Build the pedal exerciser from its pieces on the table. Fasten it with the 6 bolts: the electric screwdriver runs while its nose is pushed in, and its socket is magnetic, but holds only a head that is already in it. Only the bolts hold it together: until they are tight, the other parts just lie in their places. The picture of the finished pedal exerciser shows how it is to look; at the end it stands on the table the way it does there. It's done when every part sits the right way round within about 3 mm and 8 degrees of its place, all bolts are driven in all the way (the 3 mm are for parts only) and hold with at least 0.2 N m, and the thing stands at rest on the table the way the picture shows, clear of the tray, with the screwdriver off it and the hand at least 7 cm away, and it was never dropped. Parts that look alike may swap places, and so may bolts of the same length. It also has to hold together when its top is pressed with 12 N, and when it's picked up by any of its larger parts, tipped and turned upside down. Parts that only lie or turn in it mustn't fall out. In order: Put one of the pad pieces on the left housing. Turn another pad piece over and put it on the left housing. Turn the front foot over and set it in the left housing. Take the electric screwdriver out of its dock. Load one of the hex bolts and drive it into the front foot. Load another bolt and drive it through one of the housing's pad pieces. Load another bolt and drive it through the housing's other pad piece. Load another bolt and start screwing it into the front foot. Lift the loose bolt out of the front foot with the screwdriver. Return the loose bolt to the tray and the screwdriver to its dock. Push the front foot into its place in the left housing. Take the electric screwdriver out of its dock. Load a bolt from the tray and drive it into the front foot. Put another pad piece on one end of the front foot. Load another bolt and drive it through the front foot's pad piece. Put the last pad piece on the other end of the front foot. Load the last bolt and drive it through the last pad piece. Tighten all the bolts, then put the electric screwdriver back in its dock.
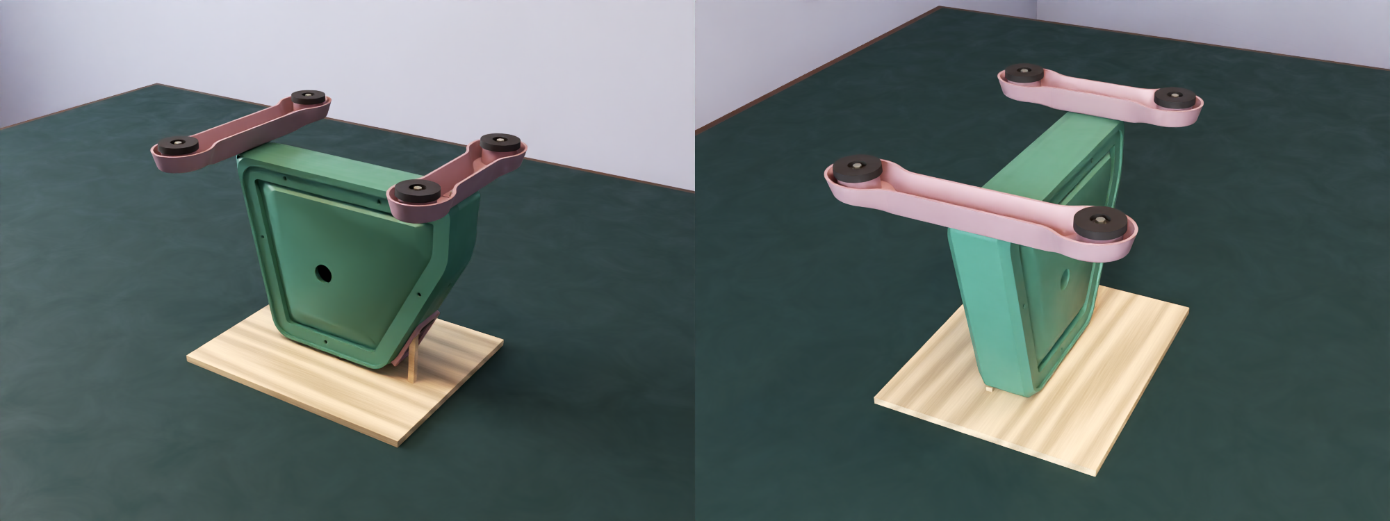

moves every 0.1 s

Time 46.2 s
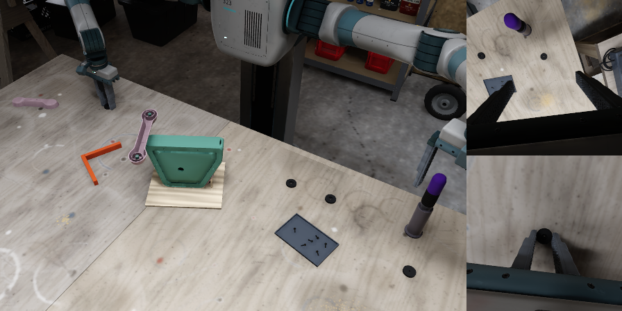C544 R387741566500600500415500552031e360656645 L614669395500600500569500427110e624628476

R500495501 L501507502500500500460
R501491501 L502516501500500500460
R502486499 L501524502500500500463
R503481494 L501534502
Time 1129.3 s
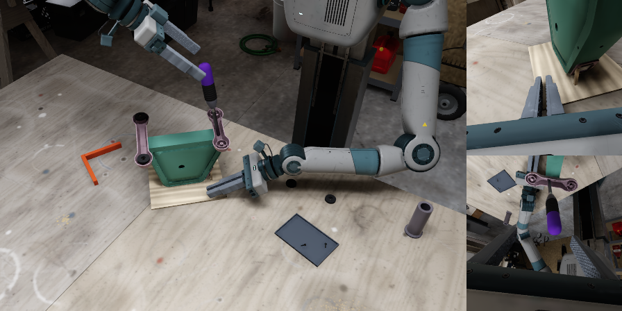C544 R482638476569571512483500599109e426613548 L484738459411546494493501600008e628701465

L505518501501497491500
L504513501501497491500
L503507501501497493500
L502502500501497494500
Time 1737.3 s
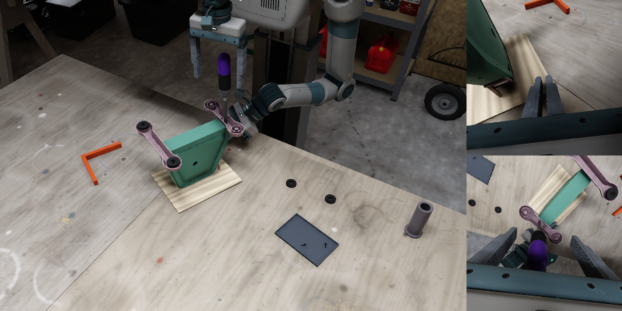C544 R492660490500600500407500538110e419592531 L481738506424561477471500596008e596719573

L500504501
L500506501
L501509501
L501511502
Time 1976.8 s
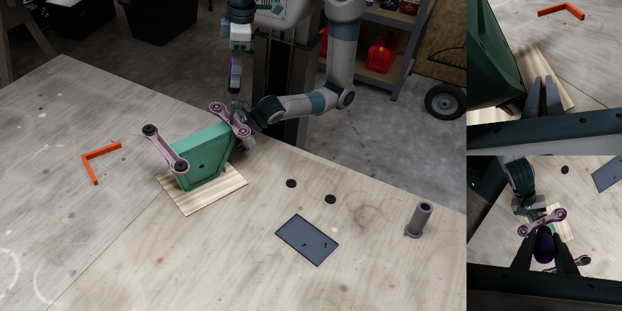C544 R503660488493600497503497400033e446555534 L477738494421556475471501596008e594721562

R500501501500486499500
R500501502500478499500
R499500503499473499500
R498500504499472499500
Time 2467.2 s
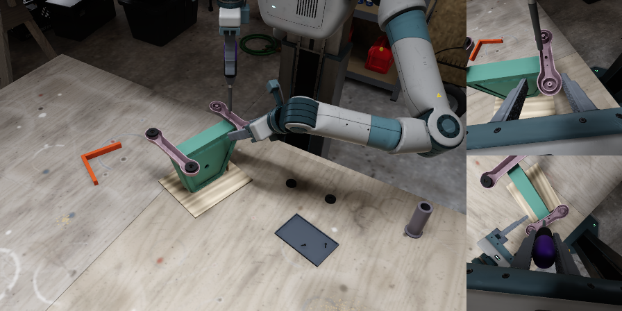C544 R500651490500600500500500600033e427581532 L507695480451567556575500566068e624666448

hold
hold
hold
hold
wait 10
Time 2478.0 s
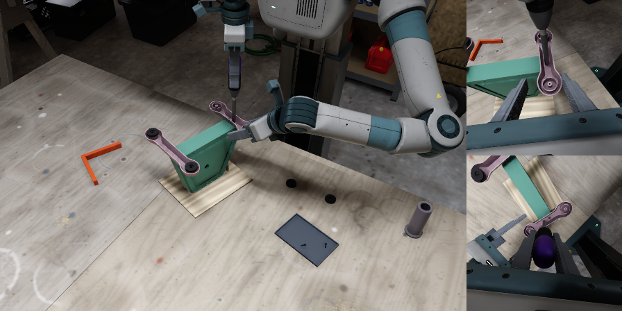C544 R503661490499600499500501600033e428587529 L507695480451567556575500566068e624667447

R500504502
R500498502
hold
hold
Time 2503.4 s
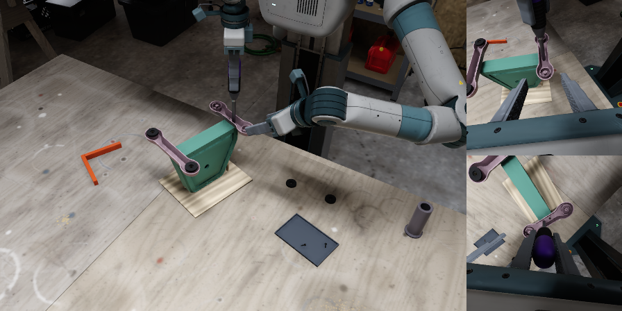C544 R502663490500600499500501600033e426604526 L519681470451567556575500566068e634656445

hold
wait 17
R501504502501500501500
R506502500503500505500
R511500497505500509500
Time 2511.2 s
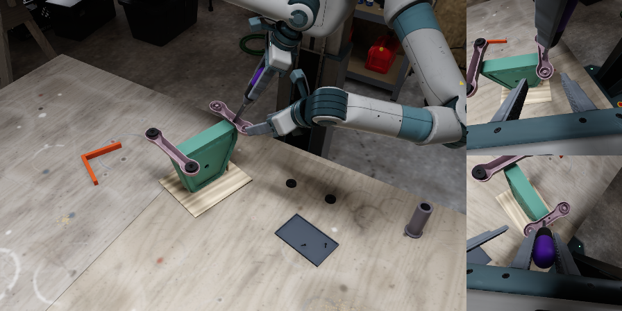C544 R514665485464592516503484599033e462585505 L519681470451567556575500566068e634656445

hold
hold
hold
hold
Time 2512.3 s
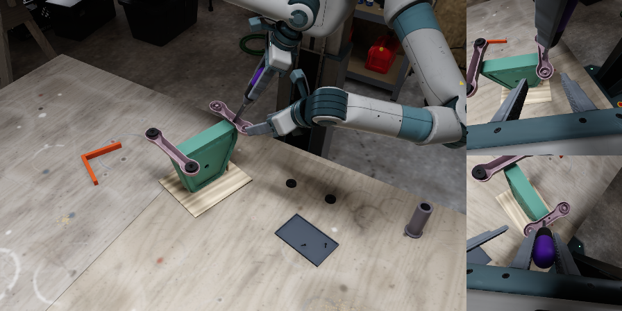C544 R514665485464592516503484599033e462585505 L519681470451567556575500566068e634656445

R499501502 L501500501499500500482
R500499502 L504503501498500499500
R500497502 L510508500497500497500
R502494501e503491501 L518516498494500494500
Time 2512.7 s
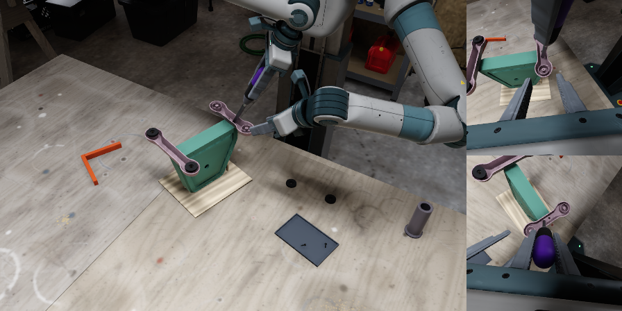C544 R515665484464592516503485599033e462584505 L521683469452569554575500566050e635656445

R503491501e506485502 L527524495491500492500
R504486501e509478503 L537532493488500489500
R504482501 L545538491486500487500
R503481501499500499500 L550542491484500486500
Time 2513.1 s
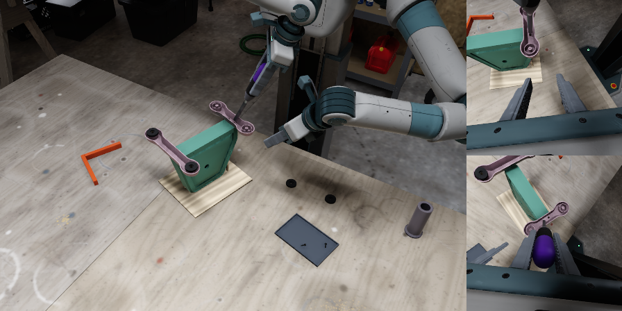C544 R516661484464592516503484599033e464579506 L532693467460580545575500567050e641653447

R499481502499500497500 L553544489483500485500
R492482505498501495500e482489512 L553545489482500484500
R485484508496500493500 L553544488482500484500
R478486512495500490500 L552544487482500484500
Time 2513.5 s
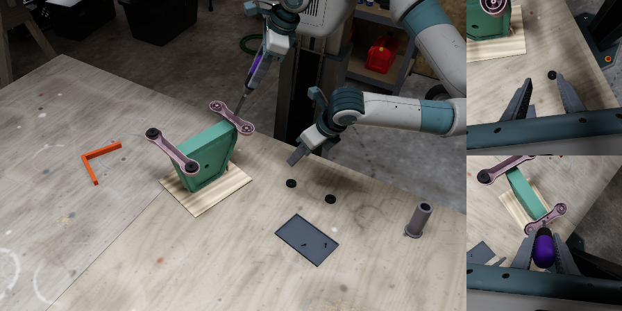C544 R514657485468594514503486599033e460575509 L547705463472591531575500567050e649651449

R473487515494500487500 L553544486482500484500
R470487516493500484500 L554543486483500484500
R468488517493501484500 L553541487483500485500
R470489519493500484500 L549541488485500487500
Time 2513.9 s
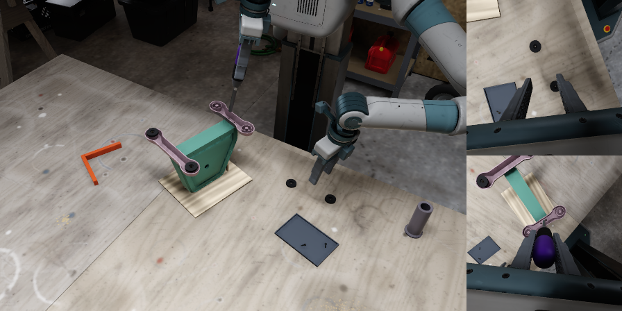C544 R505653489483598507501493600033e441575521 L563719459488598514574500567050e656651453

R473491518494500486500e445520543 L541538490487501489500
R478494514495500488500 L531533492490500491500
R482498510497500491500 L521526495493500494500
R488501506 L512518498496500496500
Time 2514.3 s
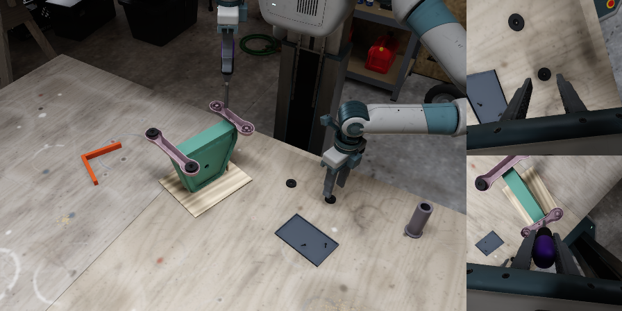C544 R498651493497600501500499600033e425581533 L575731456499600502575500567050e660652456

R493502504499500497500 L506511500
L502505501
hold
hold
hold
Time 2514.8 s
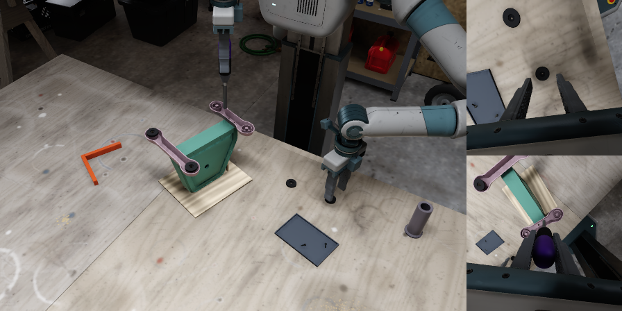C544 R496652494500600500500500600033e422583536 L576734456500600500575500566050e660654456

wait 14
L498501502
L497503502
L497504503
L497504503
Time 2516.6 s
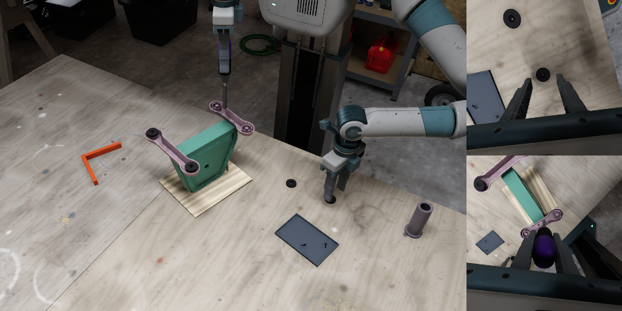C544 R496652494500600500500500600033e422583536 L575734456500600500575500566050e659654456

L497504503
L497505503
L497506503
L499506502
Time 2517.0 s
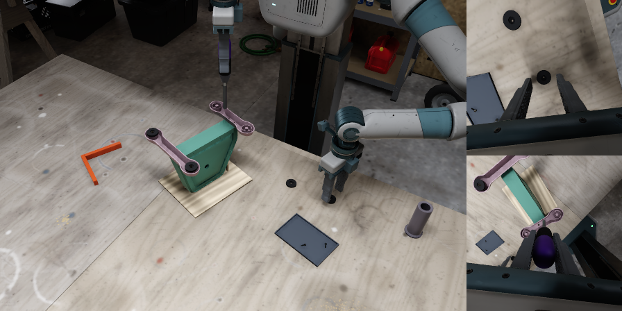C544 R496652494500600500500500600033e422583536 L574736456500600500575500566050e658656457

L500506501
L501506501
L500506501
L500506501
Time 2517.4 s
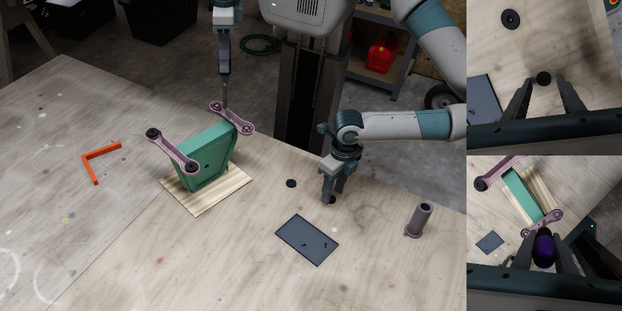C544 R496652494500600500500500600033e422583536 L575739457500600500575499566050e658657457

L500506501
L500506501
L499506501
L499506501
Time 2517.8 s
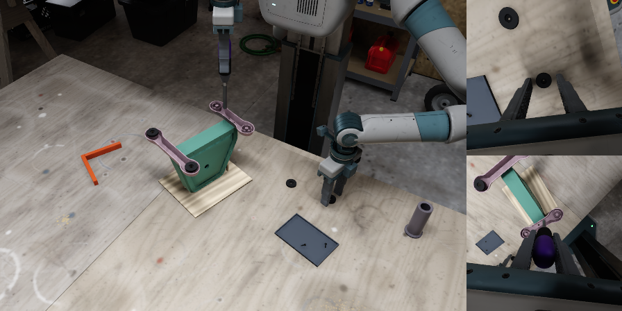C544 R496652494500600500500500600033e422583536 L575741456500600500575500566050e658657457

L499506501
L500505501
L500499501
hold
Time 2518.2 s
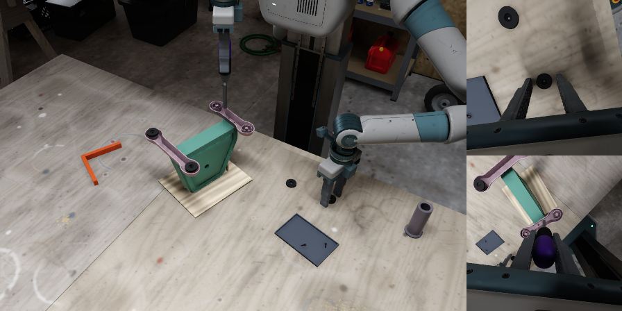C544 R496652494500600500500500600033e422583536 L574742456500600500575500566050e658658458

hold
hold
hold
hold
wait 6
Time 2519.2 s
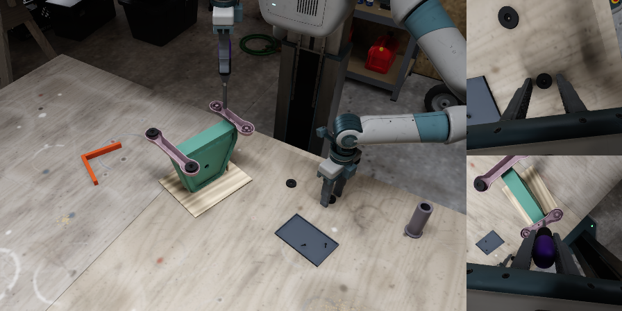C544 R496652494500600500500500600033e422583536 L574742456500600500575500566050e658658457

hold
L499499502500500500460
L499499502500500500460
L499499502500500500465
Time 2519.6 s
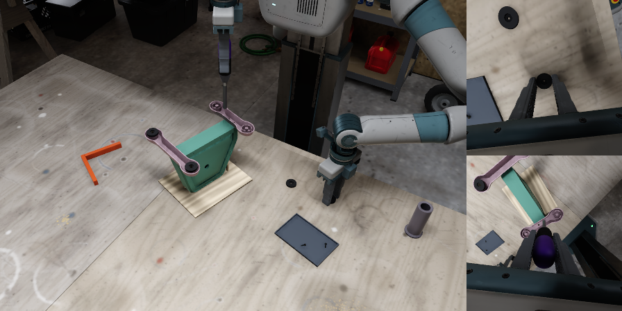C544 R496652494500600500500500600033e422583536 L574742456500600500575500566031e658658457

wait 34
R501499502
R502501502
R505504502
R507507501
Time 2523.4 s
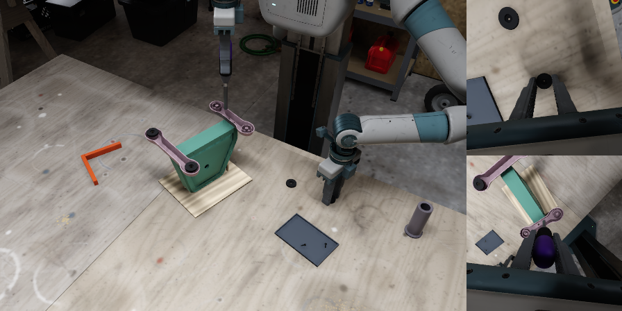C544 R497653494500600500500500600033e423583536 L574742457500600500575500566031e658658457

R507510501
R506513500
R503514501
R502514501
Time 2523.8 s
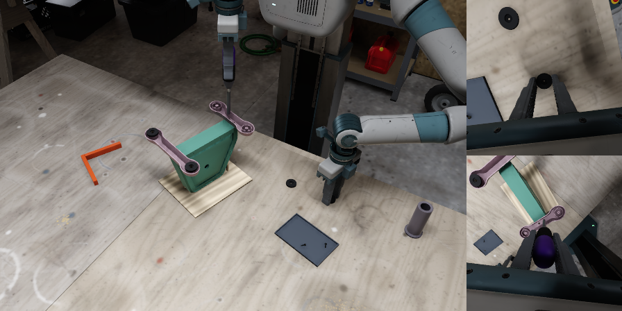C544 R499657494500600500500500600033e424585533 L574742457500600501575500566031e658658457

R501512502
R500509502
R500506502
hold
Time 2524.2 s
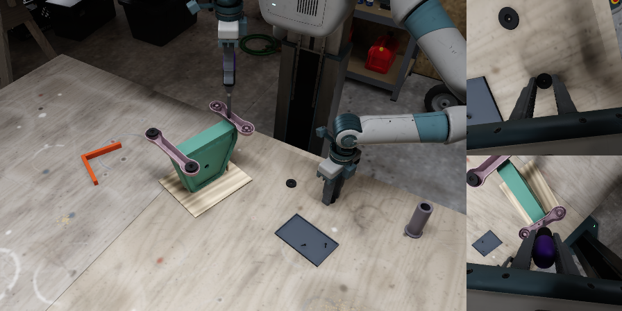C544 R499661494500600500500500600033e424588533 L574742457500600501575500566031e658658457

hold
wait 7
R500499502
R500500502
R500502502
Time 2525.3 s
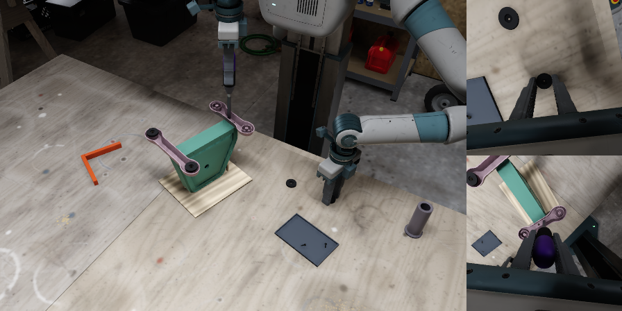C544 R499661494500600500500500600033e424588532 L574742457500600500575500566031e658658457

R500503503
R500504503
R500506503
R499507502
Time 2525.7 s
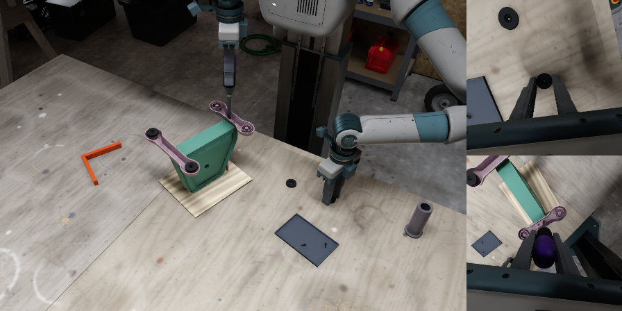C544 R499662494500600499500501600033e423589532 L574742457500600500575500566031e658658457

R499508502
hold
R500505502
hold
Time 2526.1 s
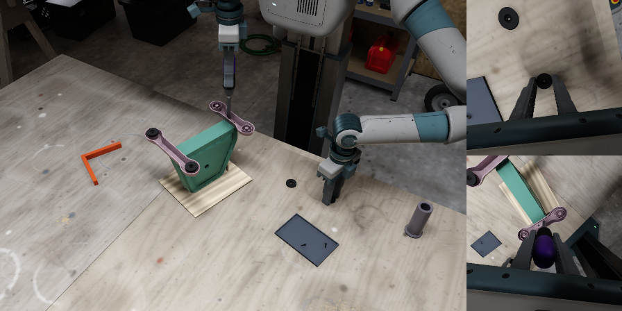C544 R499663494499600499500501600033e423590532 L574742457500600500575500566031e658658457

hold
hold
hold
hold
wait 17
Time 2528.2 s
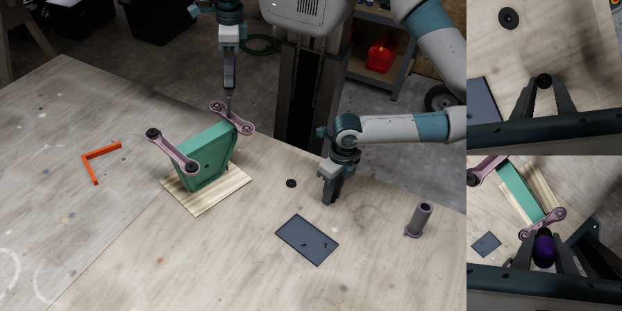C544 R499663494499600500500500600033e423590532 L574742457500600500575500566031e658658457

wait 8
R502502499503500502500
R505501495507500505500
R509501489512500509500
R512502485515500512500
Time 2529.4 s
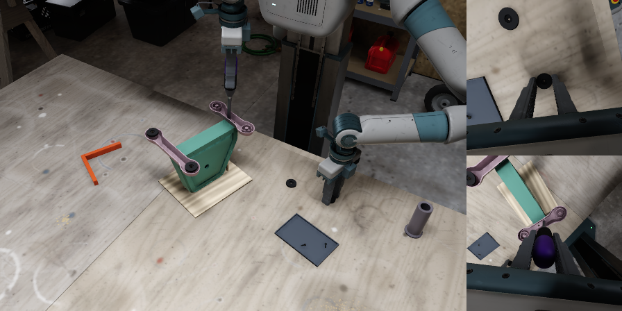C544 R500663492496600505500495600033e428589528 L574742457500600500575500566031e658658457

R515504484516500514500
R515505484516500515500
R514505487514500514500
R511505489512500511500
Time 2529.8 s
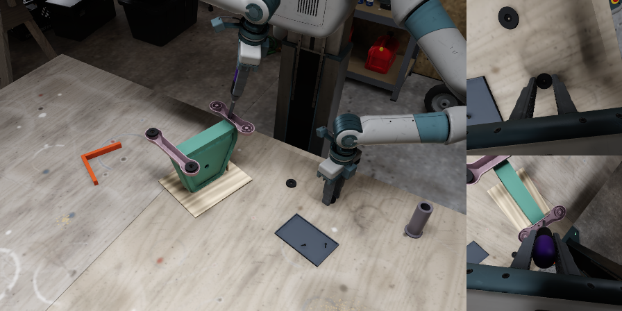C544 R505664486481595523503478597033e445587514 L574742456500600501575500566031e657658457

R507503494508500508500
R503502498
hold
hold
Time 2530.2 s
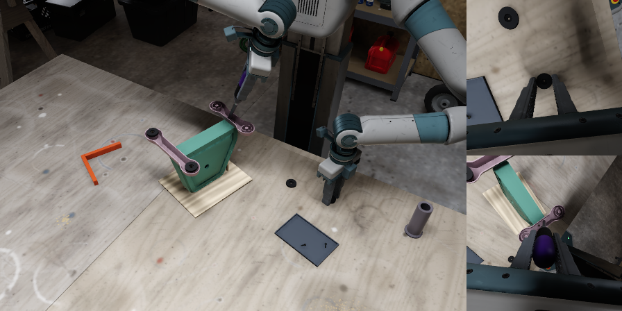C544 R507665484475592529504472596033e453588509 L574742456500600501575500566031e657658457

hold
L500499501
hold
hold
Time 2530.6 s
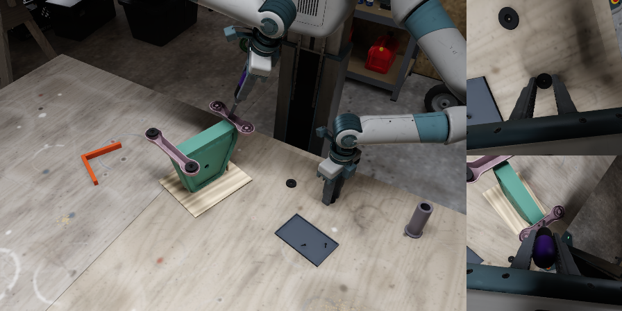C544 R507665484475592529504472596033e453588509 L574742457500600500575500566031e657658457

hold
hold
hold
hold
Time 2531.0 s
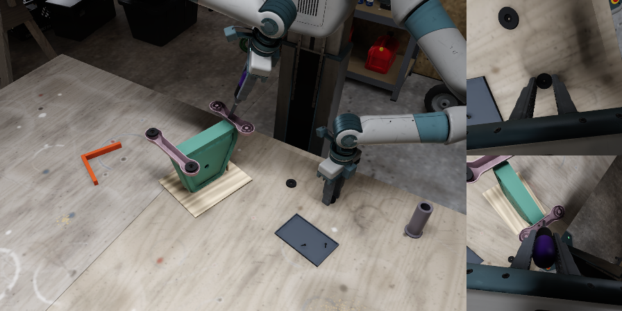C544 R507665484474592529504471596033e453588509 L574742457500600501575500566031e657658457

hold
hold
hold
hold
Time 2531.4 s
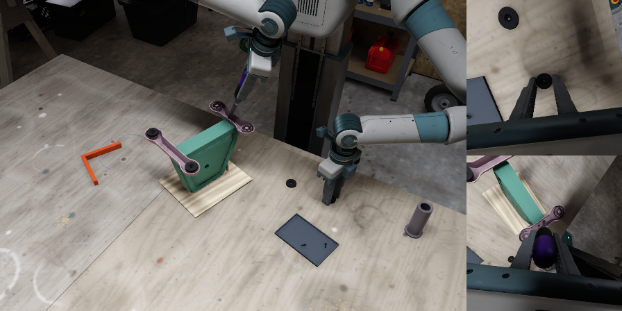C544 R507665484474592529504471596033e453588509 L574742457500600501575500566031e657658457

hold
hold
hold
hold
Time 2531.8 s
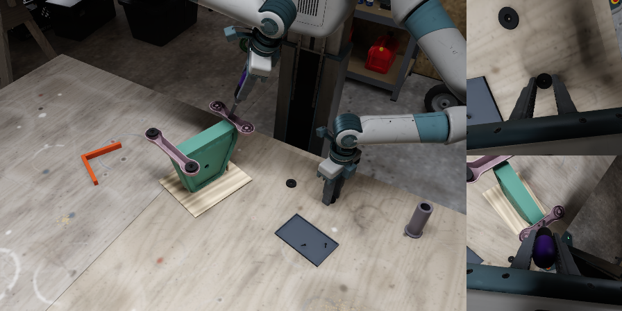C544 R507665484474592529505471596033e453588509 L574742457500600501575500566031e657658457

hold
hold
hold
hold
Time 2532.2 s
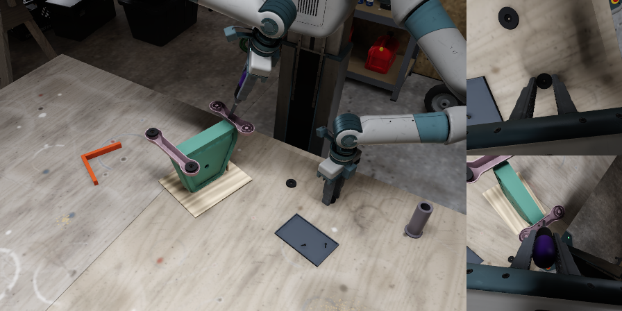C544 R507665484474592529504471596033e453588509 L574742457500600501575500566031e657658457

hold
hold
hold
hold
